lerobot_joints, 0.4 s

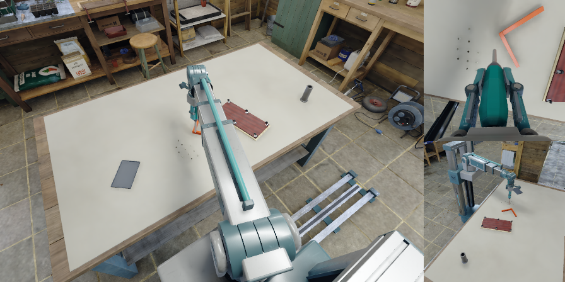R joints 18 90 84 84 4 -89 -33, 656 -185 188, 4 6 -100, 25 -97 -5, 28. Torso joints 680. Base. Camera 18 130 902, 51 -33 -79, -54 -84 0
{"j1.pos": 18.5, "j2.pos": 90.4, "j3.pos": 84.0, "j4.pos": 84.0, "j5.pos": 4.3, "j6.pos": -89.0, "j7.pos": -33.2, "grip.pos": 29, "t1.pos": 680.0, "forward.pos": 0.0, "left.pos": 0.0, "turn_left.pos": 0.0}

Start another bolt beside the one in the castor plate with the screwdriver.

{"j1.pos": 11.8, "j2.pos": 87.5, "j3.pos": 71.5, "j4.pos": 71.4, "j5.pos": 0.2, "j6.pos": -87.9, "j7.pos": -26.5, "grip.pos": 0, "t1.pos": 680.1, "forward.pos": 0.0, "left.pos": 0.0, "turn_left.pos": 0.0}
